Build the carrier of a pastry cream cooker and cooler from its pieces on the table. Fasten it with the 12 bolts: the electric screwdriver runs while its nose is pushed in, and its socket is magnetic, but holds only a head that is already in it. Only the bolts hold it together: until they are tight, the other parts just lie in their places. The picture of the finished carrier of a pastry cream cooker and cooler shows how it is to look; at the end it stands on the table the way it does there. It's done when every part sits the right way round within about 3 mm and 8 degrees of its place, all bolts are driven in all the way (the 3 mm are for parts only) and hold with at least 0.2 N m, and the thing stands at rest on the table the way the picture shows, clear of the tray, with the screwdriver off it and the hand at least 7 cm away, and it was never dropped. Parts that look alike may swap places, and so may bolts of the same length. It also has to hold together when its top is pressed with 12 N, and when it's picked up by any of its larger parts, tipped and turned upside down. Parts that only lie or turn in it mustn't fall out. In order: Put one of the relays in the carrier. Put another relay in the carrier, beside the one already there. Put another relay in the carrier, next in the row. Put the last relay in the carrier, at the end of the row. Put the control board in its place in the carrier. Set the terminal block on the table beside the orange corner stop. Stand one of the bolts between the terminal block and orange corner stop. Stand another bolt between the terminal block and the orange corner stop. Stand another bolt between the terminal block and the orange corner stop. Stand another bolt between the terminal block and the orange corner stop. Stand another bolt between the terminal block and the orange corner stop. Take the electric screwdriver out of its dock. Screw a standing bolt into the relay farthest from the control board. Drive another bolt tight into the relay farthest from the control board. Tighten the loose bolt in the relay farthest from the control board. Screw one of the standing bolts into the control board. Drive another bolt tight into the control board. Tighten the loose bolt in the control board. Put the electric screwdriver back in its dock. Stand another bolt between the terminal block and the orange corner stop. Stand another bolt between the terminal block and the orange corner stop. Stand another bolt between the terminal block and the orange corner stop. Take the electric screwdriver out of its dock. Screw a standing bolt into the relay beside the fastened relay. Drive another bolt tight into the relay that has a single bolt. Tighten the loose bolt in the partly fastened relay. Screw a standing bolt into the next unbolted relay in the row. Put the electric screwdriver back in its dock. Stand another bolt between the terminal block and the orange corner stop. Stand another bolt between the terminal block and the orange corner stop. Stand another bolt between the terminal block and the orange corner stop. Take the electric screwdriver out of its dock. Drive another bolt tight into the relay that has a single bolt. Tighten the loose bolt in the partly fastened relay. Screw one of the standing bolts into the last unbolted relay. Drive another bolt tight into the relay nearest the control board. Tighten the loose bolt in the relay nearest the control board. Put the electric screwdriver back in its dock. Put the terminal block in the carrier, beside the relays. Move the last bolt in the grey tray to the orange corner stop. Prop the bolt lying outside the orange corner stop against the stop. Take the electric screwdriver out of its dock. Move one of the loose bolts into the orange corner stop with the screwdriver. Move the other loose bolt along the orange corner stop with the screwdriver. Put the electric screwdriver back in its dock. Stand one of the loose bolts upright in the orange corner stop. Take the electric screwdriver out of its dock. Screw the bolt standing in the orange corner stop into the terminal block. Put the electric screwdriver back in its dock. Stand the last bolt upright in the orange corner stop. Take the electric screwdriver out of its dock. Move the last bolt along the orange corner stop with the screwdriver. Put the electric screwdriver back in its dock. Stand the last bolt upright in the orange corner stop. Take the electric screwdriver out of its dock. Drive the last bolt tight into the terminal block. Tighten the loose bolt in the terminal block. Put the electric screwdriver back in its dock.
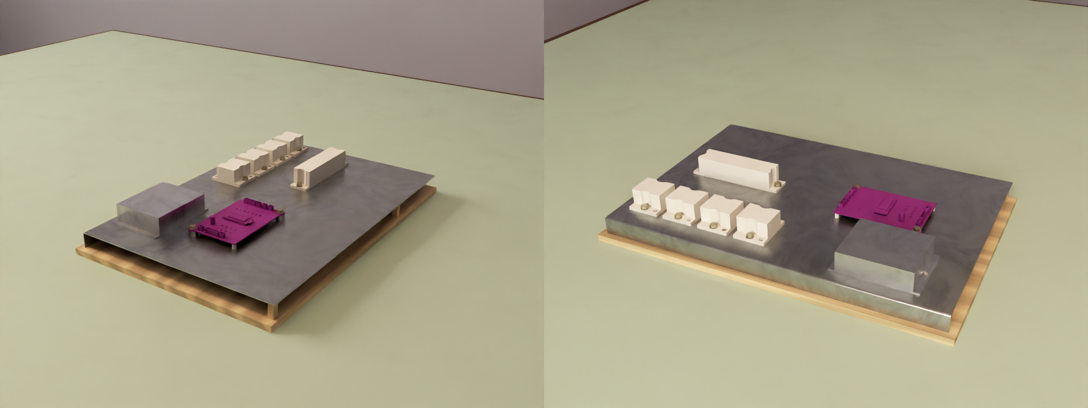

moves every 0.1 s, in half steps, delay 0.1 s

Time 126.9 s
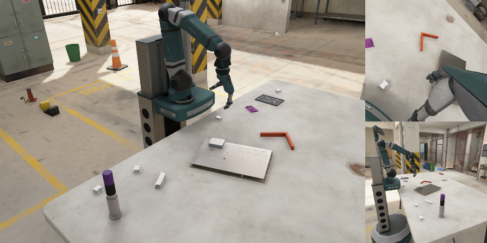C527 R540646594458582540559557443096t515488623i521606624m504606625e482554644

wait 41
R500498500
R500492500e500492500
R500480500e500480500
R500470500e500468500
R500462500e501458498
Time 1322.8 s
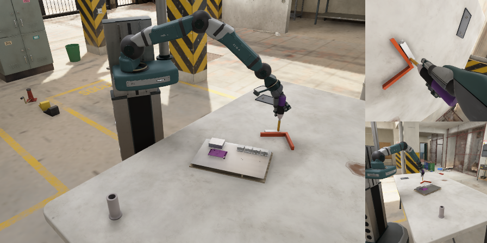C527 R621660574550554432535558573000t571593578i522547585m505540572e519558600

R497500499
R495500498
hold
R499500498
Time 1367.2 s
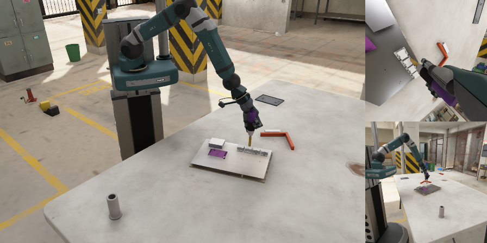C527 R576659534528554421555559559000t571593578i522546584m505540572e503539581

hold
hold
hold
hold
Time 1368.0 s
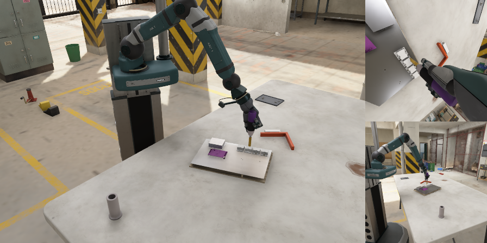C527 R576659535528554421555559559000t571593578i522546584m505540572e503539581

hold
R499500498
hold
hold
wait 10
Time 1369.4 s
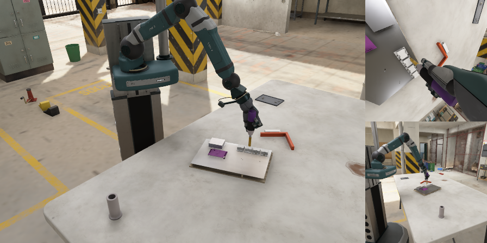C527 R576659534528554420556559559000t571593578i522546584m505540572e503539581

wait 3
R500502500
R501498502
R501488502
R501478502
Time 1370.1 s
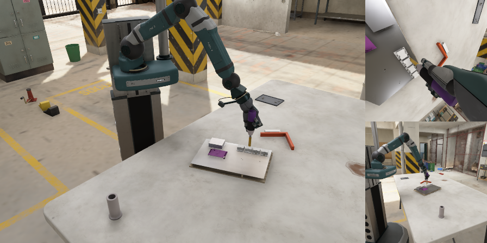C527 R576658535528554420555559559000t571593578i522546584m505540572e502538581

R500470504
R500474504
R501480502
R501486502
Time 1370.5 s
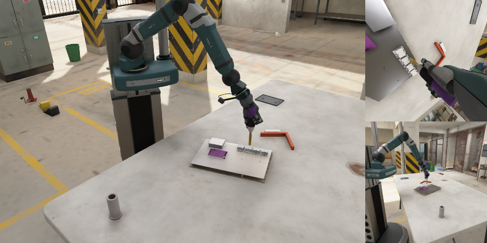C527 R576653535528553420556559559000t571593578i522546584m505540572e500535582

hold
hold
R501498502
hold
hold
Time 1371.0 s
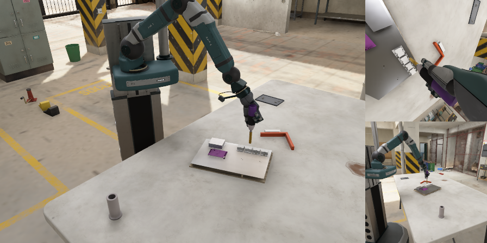C527 R576652535528553420556558559000t571593578i522546584m505540572e500534583

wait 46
R499498503501500502500
R514496515501496502500
R534492532502492499500
R551492550502490499500
R559492566503486501500
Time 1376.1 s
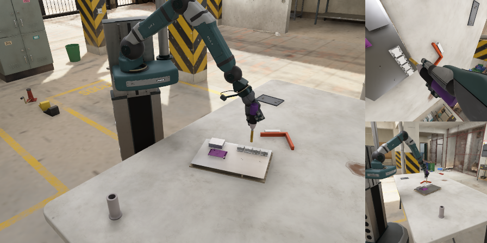C527 R579651538530554421554559561000t571593578i522546584m505540572e501535584

R563494574501484502500
R563496578500484500500
R562496581502484499500
R561496583502484499500
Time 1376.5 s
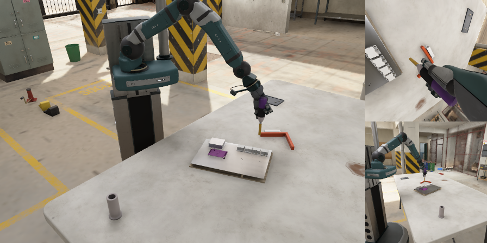C527 R593650552539554425547559566000t571593578i522546584m505540572e506537591

R561500583503484501500
R563502582503484501500
R556516579502486499500
R547530575502486499500
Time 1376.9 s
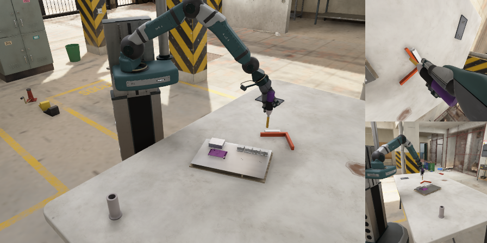C527 R607651569547554430539558571000t571593578i522546584m505540572e511542598

R535542559500490500500
R519544537500494500500
R508538520
R501528511
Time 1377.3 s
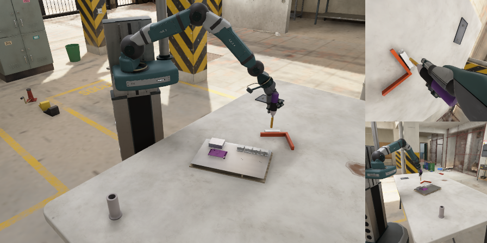C527 R615660581552554434533558574000t571593578i522546584m505540572e517553603

R498516505
hold
R499500503501500502500
hold
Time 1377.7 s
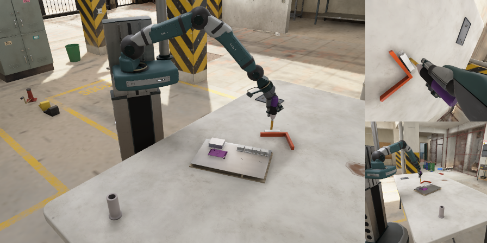C527 R615663581552554434533558574000t571593578i522546584m505540572e518555603

hold
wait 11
R498498501
R500498500
R499498498
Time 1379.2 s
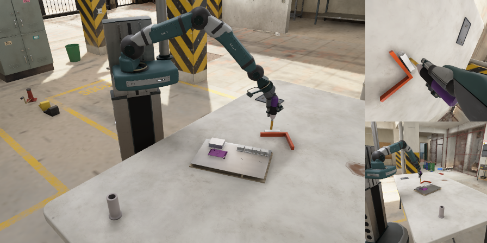C527 R615664581552554434533558574000t571593578i522546584m505540572e518555603

hold
hold
R498498501
hold
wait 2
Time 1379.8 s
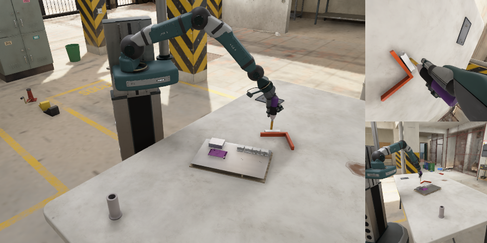C527 R615664581552554434533558574000t571593578i522546584m505540572e518555603

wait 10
R499498503
R500498504
R499498507
R500498509
hold
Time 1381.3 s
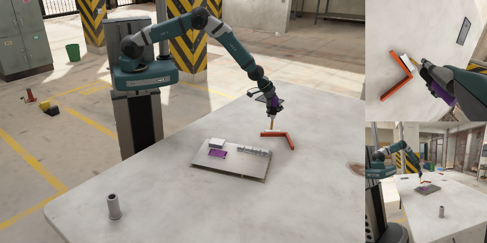C527 R615664581552554434533558574000t571593578i522546584m505540572e518555603

R499496507
R498488505
R499480503
R498472501
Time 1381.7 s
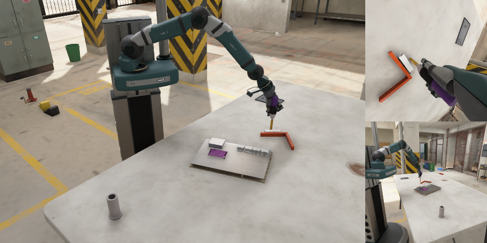C527 R615663582552555434533558574000t571593578i522546584m505540572e518554603

R500468500
R500472500
R500482500
hold
